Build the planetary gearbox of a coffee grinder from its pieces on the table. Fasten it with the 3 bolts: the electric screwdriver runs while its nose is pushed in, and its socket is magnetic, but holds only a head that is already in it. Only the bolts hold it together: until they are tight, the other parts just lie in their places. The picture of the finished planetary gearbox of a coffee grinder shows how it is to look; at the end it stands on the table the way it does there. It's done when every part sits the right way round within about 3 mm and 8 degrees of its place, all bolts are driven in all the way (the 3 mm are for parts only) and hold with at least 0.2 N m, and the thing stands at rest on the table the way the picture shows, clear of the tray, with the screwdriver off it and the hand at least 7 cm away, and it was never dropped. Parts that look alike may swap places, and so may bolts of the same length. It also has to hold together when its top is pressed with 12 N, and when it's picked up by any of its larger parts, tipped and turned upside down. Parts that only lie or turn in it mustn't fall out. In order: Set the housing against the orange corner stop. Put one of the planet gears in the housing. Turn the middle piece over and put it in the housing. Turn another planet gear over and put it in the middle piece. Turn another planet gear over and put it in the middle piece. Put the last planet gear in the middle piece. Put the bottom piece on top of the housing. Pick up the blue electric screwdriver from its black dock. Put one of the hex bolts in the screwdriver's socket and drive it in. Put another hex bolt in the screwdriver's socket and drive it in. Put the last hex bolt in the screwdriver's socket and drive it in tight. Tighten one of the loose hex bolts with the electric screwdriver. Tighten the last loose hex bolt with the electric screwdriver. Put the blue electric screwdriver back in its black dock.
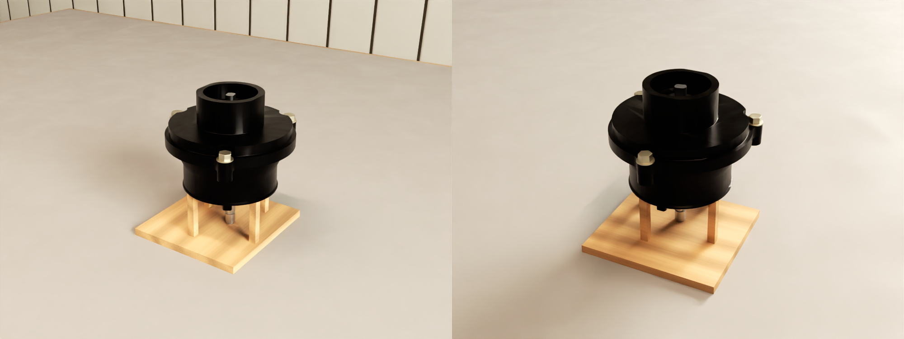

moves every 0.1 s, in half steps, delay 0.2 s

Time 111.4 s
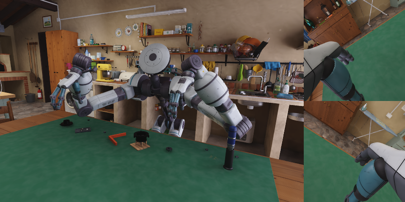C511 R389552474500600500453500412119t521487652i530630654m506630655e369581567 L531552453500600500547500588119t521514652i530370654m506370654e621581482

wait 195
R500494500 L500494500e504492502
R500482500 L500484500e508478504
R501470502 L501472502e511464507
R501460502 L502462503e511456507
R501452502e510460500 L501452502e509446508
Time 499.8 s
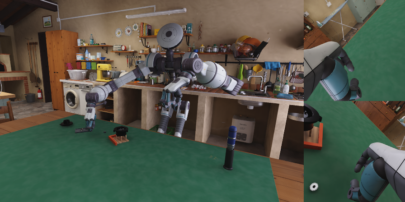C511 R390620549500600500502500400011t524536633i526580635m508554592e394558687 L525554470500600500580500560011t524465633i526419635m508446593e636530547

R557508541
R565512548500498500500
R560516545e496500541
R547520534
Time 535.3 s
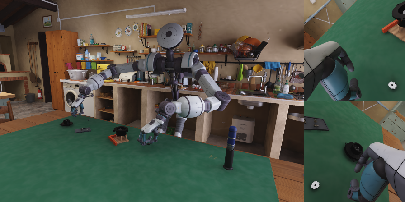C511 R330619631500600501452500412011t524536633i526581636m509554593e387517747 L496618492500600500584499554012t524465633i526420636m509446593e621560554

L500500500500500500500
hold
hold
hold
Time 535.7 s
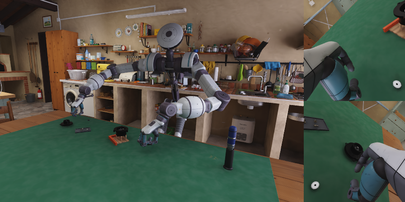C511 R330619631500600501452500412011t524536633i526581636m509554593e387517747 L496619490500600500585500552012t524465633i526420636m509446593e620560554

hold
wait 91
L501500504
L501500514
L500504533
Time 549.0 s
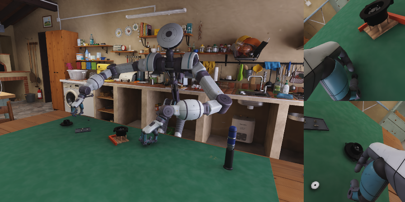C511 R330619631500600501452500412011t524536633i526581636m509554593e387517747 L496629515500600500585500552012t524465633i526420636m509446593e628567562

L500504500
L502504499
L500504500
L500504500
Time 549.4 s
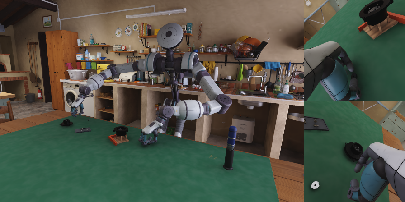C511 R330619631500600501452500412011t524536633i526581636m509554593e387517747 L496629516500600500585500552012t524465633i526420636m509446593e628567562

hold
L500500500
hold
hold
hold
Li499499500
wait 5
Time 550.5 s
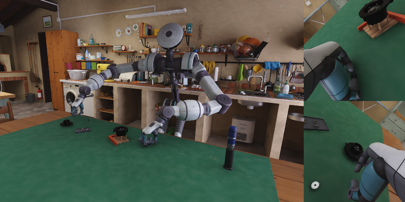C511 R330619631500600501452500412011t524536633i526581636m509554593e387517747 L496630516500600500585500552012t524465633i526419635m509446593e628567562

hold
Li500501500
Lt500496500i500504500
L500498500t500495500i500505500
Li500505500
L500498500i500505500
Li500505500
Lt500498500i500505500
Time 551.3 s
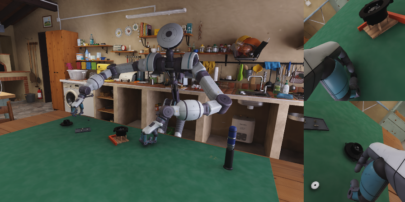C511 R330619631500600501452500412011t524536633i526581636m509554593e387517747 L496629516500600500585500552005t524460633i526424635m509446593e628567562

Lt500501500i500501499
Lt501499499i501502498m500500498
Lm500500496
Lt501496499i501504499
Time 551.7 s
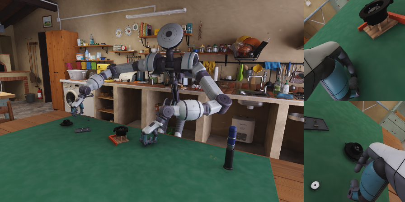C511 R330619632500600501452500412011t524536633i526581636m509554593e387517747 L496629516500600500585500552004t524460633i527427636m509446593e628567562

Lm500500496
Lm500500496
Lm500500496
hold
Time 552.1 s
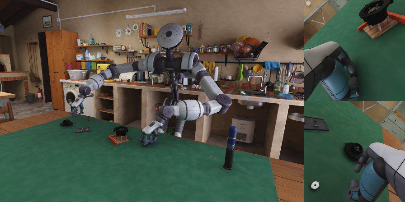C511 R330619631500600501452500412011t524536633i526581636m509554593e387517747 L496629516500600500585500552003t524460633i527427636m509445588e628567562

hold
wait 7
L500498500
L497488500
L490472497m500500499
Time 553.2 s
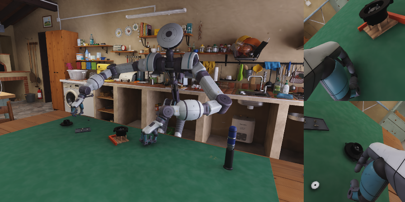C511 R330619632500600501452500412011t524536633i526581636m509554593e387517747 L496629516500600500585500552003t524460633i527427636m509446585e628567562

L476448496500502500500t500495498i500505498m500500498
L464434495500504500500t500494498m500499497
L448428492500506500500i501506497m500499497
L436428489502506499500t501493497m500499497
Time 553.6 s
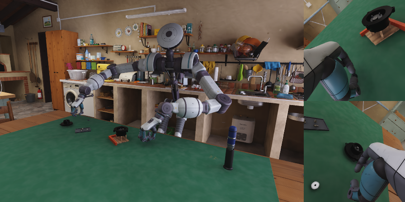C511 R330619631500600501452500412011t524536633i526581636m509554593e387517747 L492621515500600500586500551003t524460633i527428636m509445583e626566560

L425430488502506499500
L417436488500508500500m500500498e421478467
L412448487500510500500
L408460486500510500500
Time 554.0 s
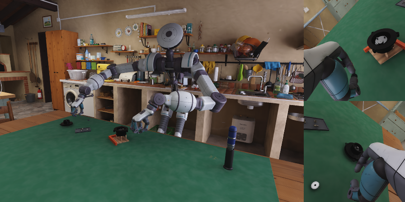C511 R330619631500600501452500412011t524536633i526581636m509554593e387517747 L478606513500600501588500547003t524460633i527428636m509444580e614562554

L404478484500508500500
L401488483498508501500
L405496485498508501500
L419498487498506501500
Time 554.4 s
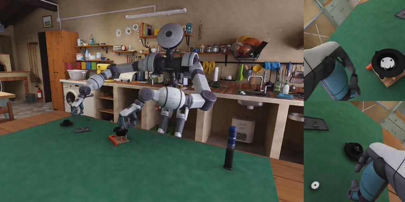C511 R330619631500600501452500412011t524536633i526581636m509554593e387517747 L458599510501600501591499541003t524460633i527428636m509444579e594559549

L444498490498504501500
L468498495e470490498
L488500497
hold
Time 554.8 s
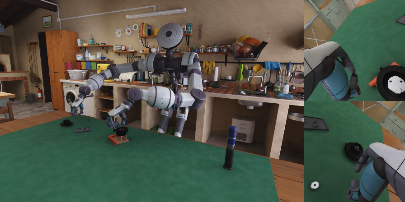C511 R329619631500600501452500412011t524536633i526581636m509554593e387517747 L443599508501600501593499537003t524459633i527428636m509444579e576556549

hold
L500500500
hold
hold
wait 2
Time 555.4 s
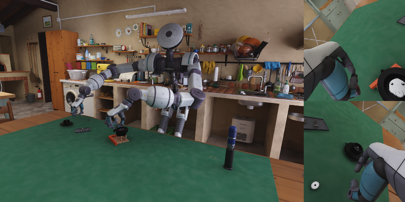C511 R330619631500600501452500412011t524536633i526581636m509554593e387517747 L442599507500600500593500537003t524459633i527428636m509444579e575556548

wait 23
L501500507
L502502519500502500500
L506506541500504500500
L507506565500506500500
L508508582500508500500
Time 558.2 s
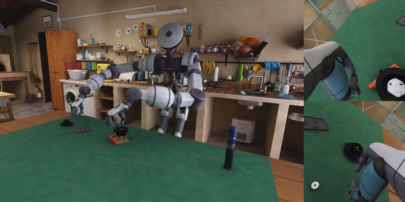C511 R330619631500600501452500412011t524536633i526581636m509554593e387517747 L442599508500600500593500537003t524459633i527428636m509444579e576556549

L507510588500508500500
L509514579500506500500
L507518565502506499500e516514508
L503522543t502493497
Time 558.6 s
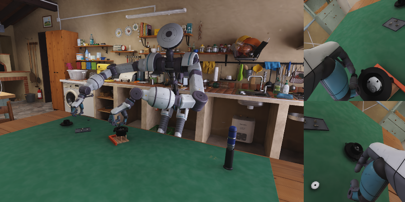C511 R330619631500600500452500412011t524536633i526581636m509554593e387517747 L444601525500600500595501532003t524459633i527428636m509444579e581561551

L502524522
L502522509502502499500
L500514503
hold
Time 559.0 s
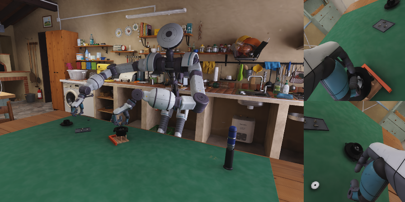C511 R330619632500600501452500412011t524536633i526581636m509554593e387517747 L445605535500600500596500529003t525459634i527428636m509444579e583564553

hold
L500500500
hold
hold
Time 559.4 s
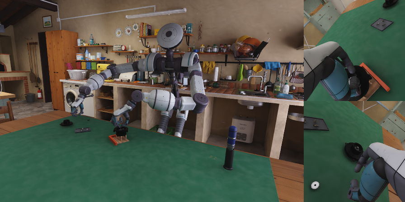C511 R330619631500600501452500412011t524536633i526581636m509554593e387517747 L445607536500600500596500529003t525459634i527428636m509444579e583565553

hold
hold
Lt500493497
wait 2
L500502500
L500506500
L500506500
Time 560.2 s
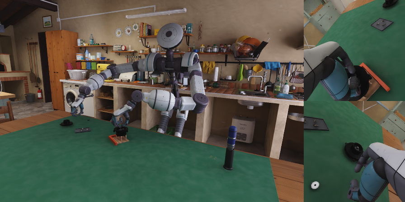C511 R330619631500600501452500412011t524536633i526581636m509554593e387517747 L445607536500600500596500529003t524459633i527428636m509444579e583565553

L500504500
L500502500
hold
L500502500
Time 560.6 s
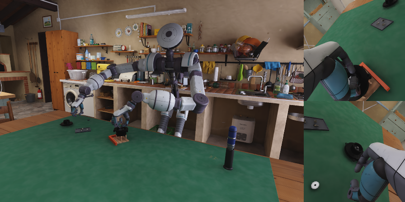C511 R330619631500600501452500412011t524536633i526581636m509554593e387517747 L445608535500600500596500529003t524459633i527427636m509444579e583565553

hold
L500502500
L501502502
hold
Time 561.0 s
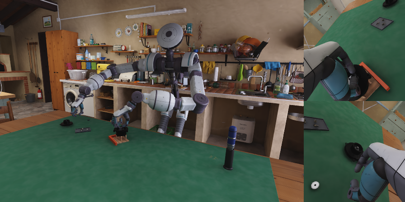C511 R330619631500600501452500412011t524536633i526581636m509554593e387517747 L445608535500600500596500529003t524459633i527428636m509444579e583565553

L500502500
L500502500
L500504500
L500504500
